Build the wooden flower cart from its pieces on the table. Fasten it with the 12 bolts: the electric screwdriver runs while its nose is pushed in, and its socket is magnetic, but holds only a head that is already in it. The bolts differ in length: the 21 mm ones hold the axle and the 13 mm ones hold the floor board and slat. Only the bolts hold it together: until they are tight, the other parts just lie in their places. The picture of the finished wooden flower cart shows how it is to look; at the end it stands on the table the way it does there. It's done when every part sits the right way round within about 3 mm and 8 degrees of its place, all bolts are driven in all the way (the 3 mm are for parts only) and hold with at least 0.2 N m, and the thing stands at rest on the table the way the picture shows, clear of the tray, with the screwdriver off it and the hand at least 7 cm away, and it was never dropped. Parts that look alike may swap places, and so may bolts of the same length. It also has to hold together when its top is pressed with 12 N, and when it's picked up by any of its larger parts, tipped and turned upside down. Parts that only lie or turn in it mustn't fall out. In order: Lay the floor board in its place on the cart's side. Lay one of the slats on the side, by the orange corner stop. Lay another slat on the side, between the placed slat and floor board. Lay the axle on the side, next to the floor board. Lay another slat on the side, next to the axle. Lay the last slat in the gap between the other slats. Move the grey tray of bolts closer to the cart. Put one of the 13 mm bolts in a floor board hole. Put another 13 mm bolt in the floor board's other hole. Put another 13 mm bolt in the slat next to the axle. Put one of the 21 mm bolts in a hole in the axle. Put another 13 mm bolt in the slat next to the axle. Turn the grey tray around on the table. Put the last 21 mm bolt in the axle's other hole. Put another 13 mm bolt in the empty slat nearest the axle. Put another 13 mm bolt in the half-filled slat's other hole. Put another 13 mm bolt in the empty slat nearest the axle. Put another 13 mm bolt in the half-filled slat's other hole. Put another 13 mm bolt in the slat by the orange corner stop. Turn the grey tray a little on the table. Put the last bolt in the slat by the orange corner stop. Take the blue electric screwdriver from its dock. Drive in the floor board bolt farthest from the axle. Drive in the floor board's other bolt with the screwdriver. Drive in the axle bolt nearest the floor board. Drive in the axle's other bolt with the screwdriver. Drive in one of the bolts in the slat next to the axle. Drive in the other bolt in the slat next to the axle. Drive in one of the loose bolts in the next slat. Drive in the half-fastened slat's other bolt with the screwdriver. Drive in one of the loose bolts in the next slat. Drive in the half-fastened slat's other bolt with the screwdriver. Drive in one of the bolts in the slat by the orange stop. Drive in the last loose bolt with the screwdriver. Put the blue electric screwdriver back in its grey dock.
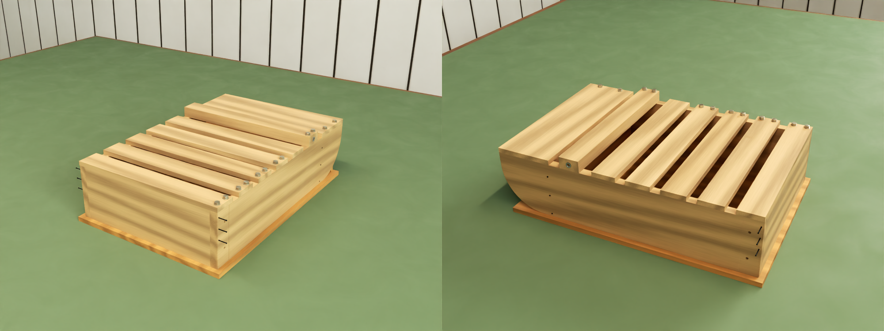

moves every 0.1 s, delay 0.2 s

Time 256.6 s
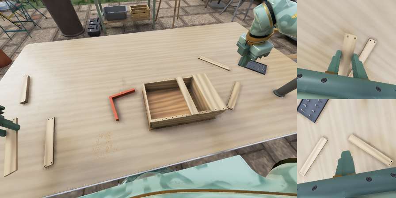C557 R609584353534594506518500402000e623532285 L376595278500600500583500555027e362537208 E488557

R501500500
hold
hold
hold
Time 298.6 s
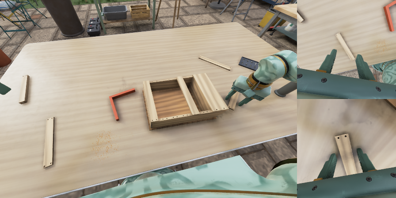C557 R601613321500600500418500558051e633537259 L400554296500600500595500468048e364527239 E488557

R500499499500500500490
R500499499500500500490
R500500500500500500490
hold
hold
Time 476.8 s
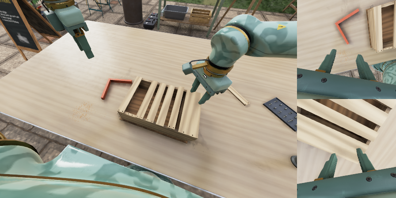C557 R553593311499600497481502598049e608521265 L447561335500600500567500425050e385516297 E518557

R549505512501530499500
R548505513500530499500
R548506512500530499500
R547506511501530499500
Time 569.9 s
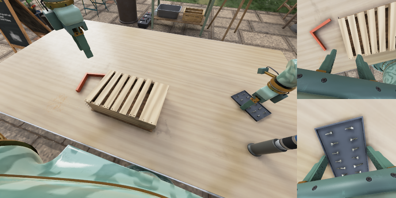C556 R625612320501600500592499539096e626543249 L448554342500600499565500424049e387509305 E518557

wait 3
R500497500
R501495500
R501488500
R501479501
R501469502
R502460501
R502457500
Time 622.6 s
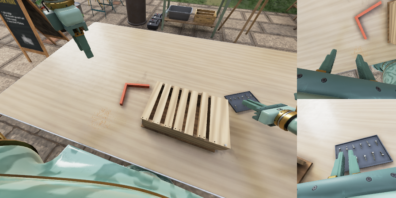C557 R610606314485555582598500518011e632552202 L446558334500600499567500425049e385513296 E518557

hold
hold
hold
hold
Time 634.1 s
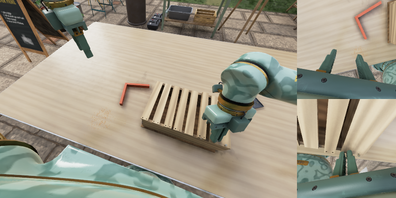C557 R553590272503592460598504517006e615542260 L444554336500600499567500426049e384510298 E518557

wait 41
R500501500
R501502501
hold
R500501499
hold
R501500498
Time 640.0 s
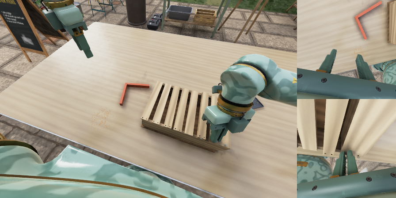C557 R553592272503592460598504517006e615542260 L444554336500600499567500426049e384510298 E518557

R500499500
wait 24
R500499499
R500497499
R500495500
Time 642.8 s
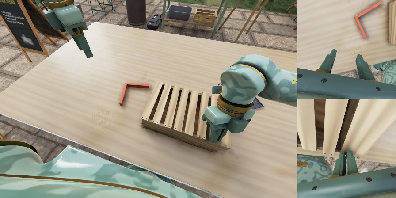C557 R553592272503592460598504517006e615542259 L444554336500600499567500426049e384510298 E518557

R499495500
R499496500
hold
hold
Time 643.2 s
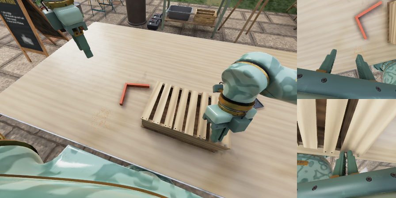C557 R553590272503592460598504517006e615541260 L444555336500600499567500426049e384510298 E518557

R500499499
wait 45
R500501501
R500502501
R500502500
R501502499
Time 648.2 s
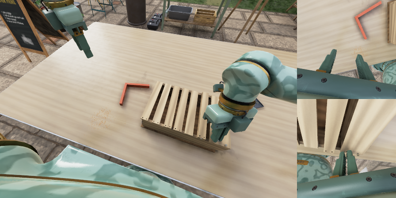C557 R553590272503592460599504517006e615541260 L444554336500600499567500426049e384510298 E518557

hold
R500501499
R499501498
hold
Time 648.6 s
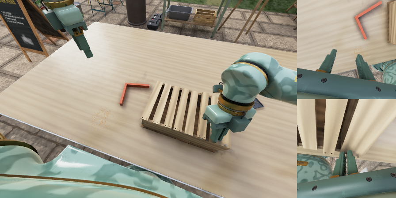C557 R553591272503592460598504517006e615542260 L444554336500600499567500426049e384510298 E518557

R501500499
hold
R501500500
hold
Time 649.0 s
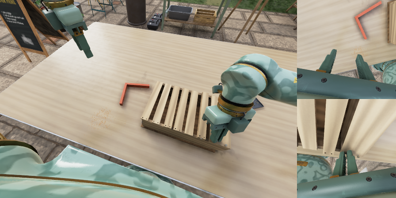C557 R553591272503592460598504517006e616542259 L444554336500600499567500426049e384510298 E518557

R500500500
R500500501
R500501500
hold
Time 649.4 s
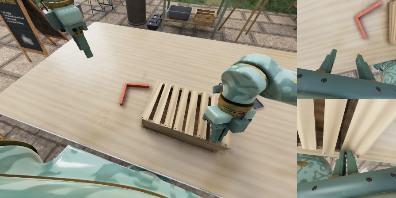C557 R555594269503592460599504516006e617545257 L446558334500600499567500425049e385513296 E518557

hold
hold
hold
hold
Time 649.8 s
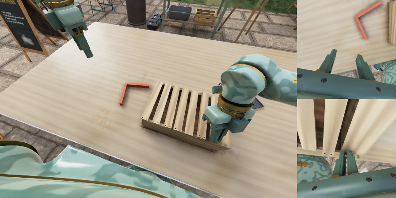C557 R555595269503592460599504516006e617545257 L446558334500600499567500425049e385513296 E518557

hold
hold
hold
hold
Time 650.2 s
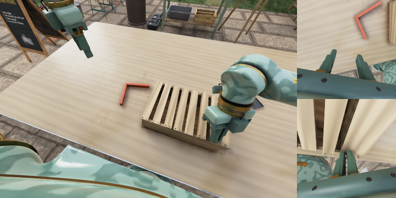C557 R555595269503592460599504516006e617545257 L446558334500600499567500425049e385513296 E518557

hold
hold
hold
hold
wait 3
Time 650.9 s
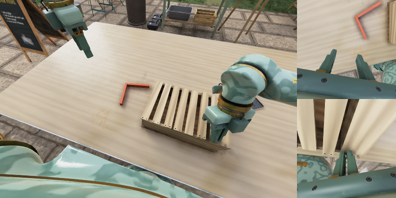C557 R555595269503592460599504516006e617545257 L446558334500600499567500425049e385513296 E518557

hold
hold
hold
hold
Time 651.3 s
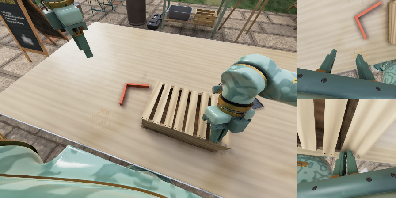C557 R555595269503592460599504516006e617545257 L446558334500600499567500425049e385513296 E518557

hold
hold
hold
hold
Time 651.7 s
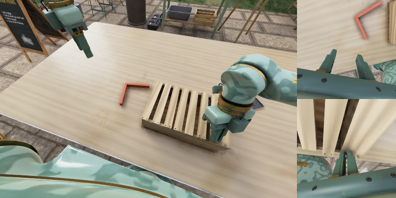C557 R555595269503592460599504516006e617545257 L446558334500600499567500425049e385513296 E518557

hold
hold
hold
hold
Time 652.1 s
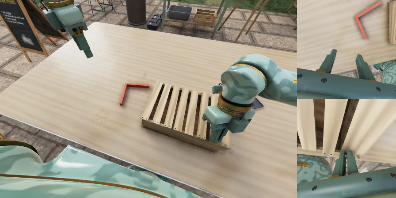C557 R555595269503592460599504516006e617545257 L446558334500600499567500425049e385513296 E518557

hold
hold
hold
hold
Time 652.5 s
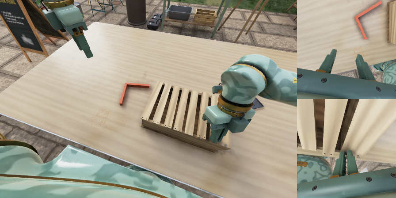C557 R555595269503592460599504516006e617545257 L446558334500600499567500425049e385513296 E518557

hold
hold
hold
hold
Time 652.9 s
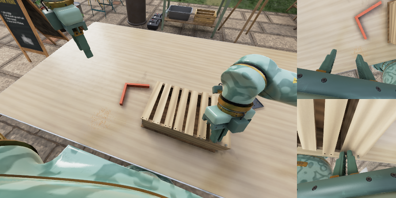C557 R555595269503592460599504516006e617545257 L446558334500600499567500425049e385513296 E518557

hold
hold
hold
hold
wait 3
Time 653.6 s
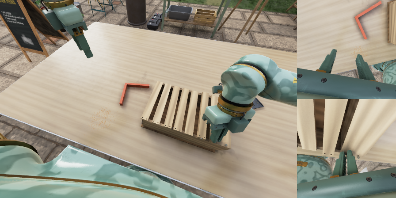C557 R555595269503592460599504516006e617545257 L446558334500600499567500425049e385513296 E518557

hold
hold
hold
hold
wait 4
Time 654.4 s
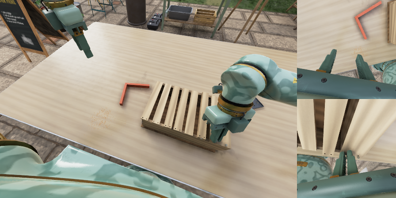C557 R555595269503592460599504516006e617545257 L446558334500600499567500425049e385513296 E518557

hold
hold
hold
hold
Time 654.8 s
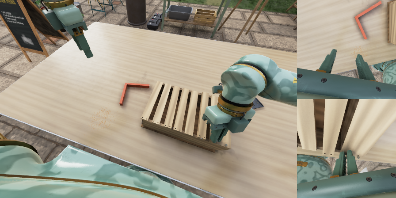C557 R555595269503592460599504516006e617545257 L446558334500600499567500425049e385513296 E518557

hold
hold
hold
hold
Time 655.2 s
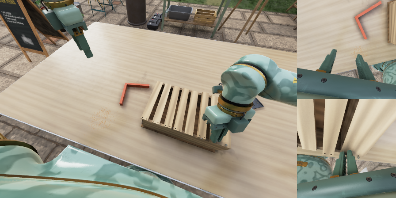C557 R555595269503592460599504516006e617545257 L446558334500600499567500425049e385513296 E518557

hold
hold
hold
hold
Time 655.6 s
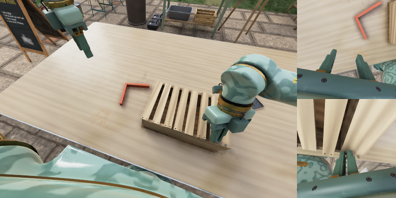C557 R555595269503592460599504516006e617545257 L446558334500600499567500425049e385513296 E518557

hold
hold
hold
hold
hold
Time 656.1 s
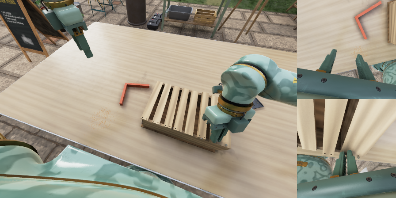C557 R555595269503592460599504516006e617545257 L446558334500600499567500425049e385513296 E518557

hold
hold
hold
hold
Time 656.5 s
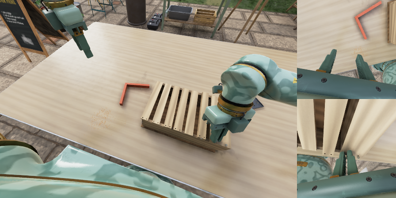C557 R555595269503592460599504516006e617545257 L446558334500600499567500425049e385513296 E518557

hold
hold
hold
hold
R500500500500500500514
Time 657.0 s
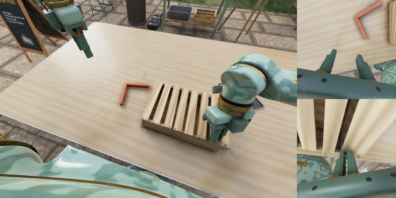C557 R555595269503592460599504516006e617545257 L446558334500600499567500425049e385513296 E518557

R500500500500500500505
hold
hold
hold
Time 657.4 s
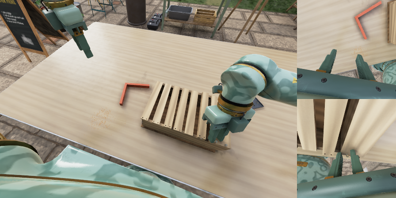C557 R555595270503592460599504516011e617545257 L446558334500600499567500425049e385513296 E518557

hold
R500499499
R500498499
R500495500
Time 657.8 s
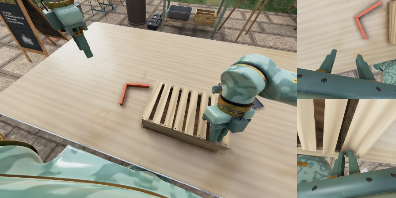C557 R553592272503592460598504517011e616542259 L444554336500600499567500426049e384510298 E518557

R501492500
R501490500
R502490501501500500500
R505491503503500501500
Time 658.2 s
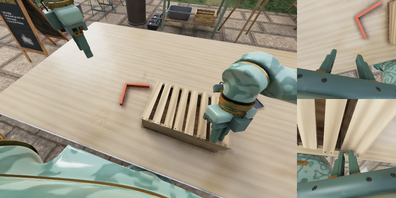C557 R554589272503592460599504517011e616540259 L444554336500600499567500426049e384510298 E518557

R512493508508499502500
R521495514513499504500
R531498521519499506500
R537500527524499507500
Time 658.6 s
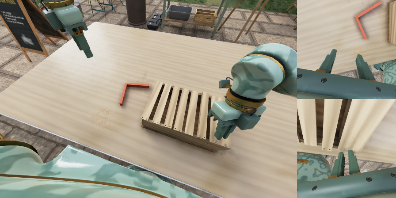C557 R557586275501595468598505518011e620537253 L444555336500600499567500426049e384510297 E518557

R541501530526498507500
R542502532527498507500
R543506532528498507500
R543509532528498506500
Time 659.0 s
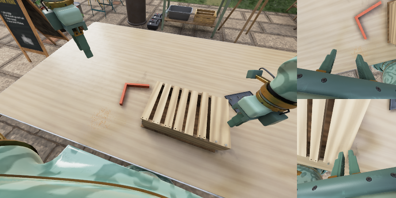C557 R573586287491600502597508523011e630538231 L444554336500600499567500426049e384510298 E518557

R543509532528499506500
R543510532528499506500
R542512531528499505500
R539515530527499505500
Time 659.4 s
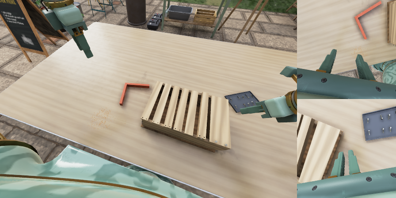C557 R593593298481590540596507528011e634544208 L446558334500600499567500425049e385513296 E518557

R537518527526500505500
R534519523523500504500
R528517518518501503500
R521514513513501502500
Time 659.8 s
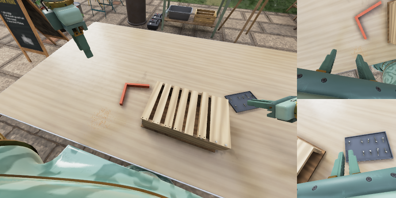C557 R609600311475567569595503532011e633547202 L446558334500600499567500425049e385513296 E518557

R512511507507501501500
R504508503503501500500
R501504500
hold
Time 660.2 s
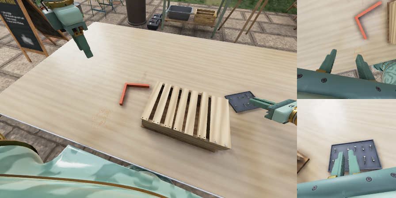C557 R615602318473555579595500532011e632547206 L444554336500600499567500426049e384510298 E518557

hold
hold
hold
hold
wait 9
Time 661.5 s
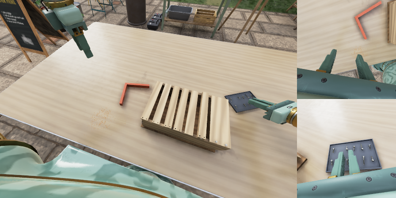C557 R616603318474555579595500532011e632547206 L444554336500600499567500426049e384510298 E518557

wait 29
R499500502
R497502505
R495505510500499500500
R494508516
R494509518500499500500e498509519
R495509517
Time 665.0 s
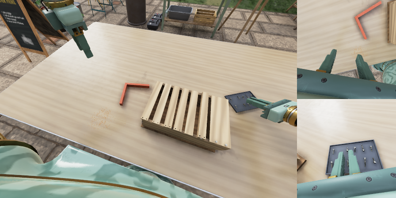C557 R616607319473555579595500532011e632554208 L446558334500600499567500425049e385513296 E518557

R497508512
R498507506
R499505502
R501503500
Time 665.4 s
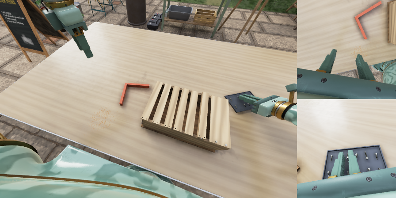C557 R614611325473555579594500533011e631557213 L446558334500600499567500425049e385513296 E518557

R501502499
hold
hold
R500499500500499500496
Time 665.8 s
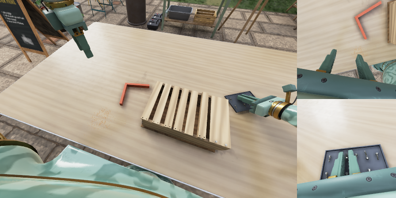C557 R614613325473555579595500533011e631557214 L446558334500600499567500425049e385513296 E518557

hold
hold
R500499500500500500497
hold
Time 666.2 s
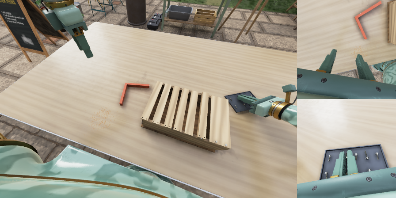C557 R614613325472555579594500533007e631558214 L446558334500600499567500425049e385513296 E518557

hold
R500499499500500500504
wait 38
R499498500
R499495500
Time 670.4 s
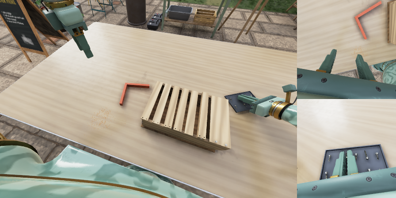C557 R614613325472555579594500533006e631558214 L446558334500600499567500425049e385513296 E518557

R496489499
R492483497498500499500
R485478493494500498500
R477475489491500497500
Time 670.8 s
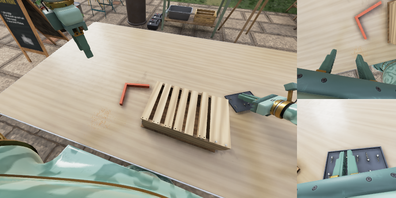C557 R611606328472556578594500534006e631552216 L444555336500600499567500426049e384510298 E518557

R471475485487500495500
R466475482484500494500
R463476480483500493500
R460476478482500493500
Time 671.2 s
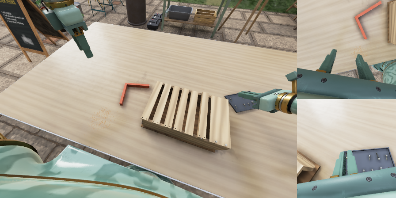C557 R601598319477570567594499533006e633547213 L446558334500600499567500425049e385513296 E518557

R458478477481500493500
R458481476480500493500
R456484475480499493500e492482544
R454486475480499493500
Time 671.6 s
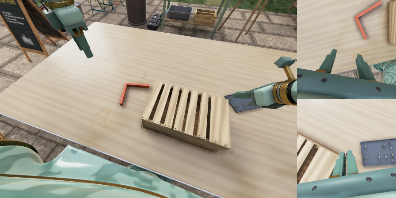C557 R584589310486587547595498532006e632543224 L446558334500600499567500425049e385513296 E518557

R454489475479499492500
R454490474478499492500
R454492474478499493500
R452495475478499493500
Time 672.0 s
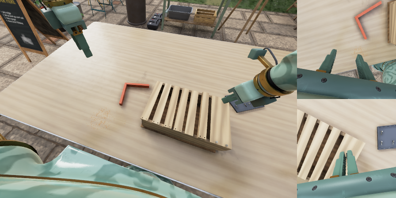C557 R563580301497598520594496534006e624530247 L444554335500600500567500426049e384510297 E518557

R450498475478500493500
R448500474478500493500
R450503475480499493500
R455506476481499494500
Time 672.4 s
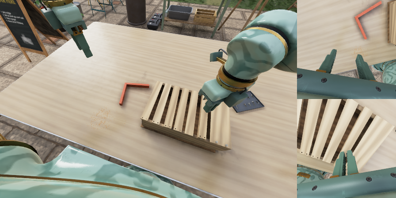C557 R543579291508599488594497535006e606525270 L444554336500600499567500426049e384510297 E518557

R463509480484500495500
R473513485488500497500
R483514490492500498500
R493513495
